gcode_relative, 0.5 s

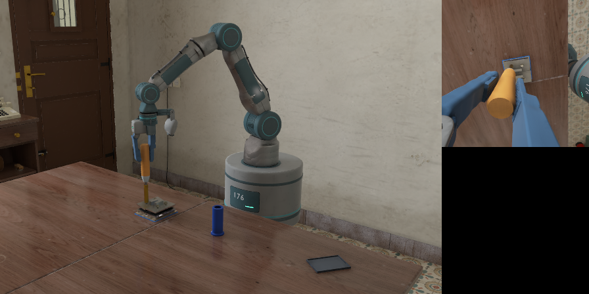R 487 -227 980, 1 1 -100, -85 52 0, 32. Base. Camera 1752 979 1505, -79 -55 -27, -57 82 1

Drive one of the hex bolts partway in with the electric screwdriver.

G91 G1 X-0.1 Y0.3 Z-2.4 A0.0 B0.0 C0.0 S0.0
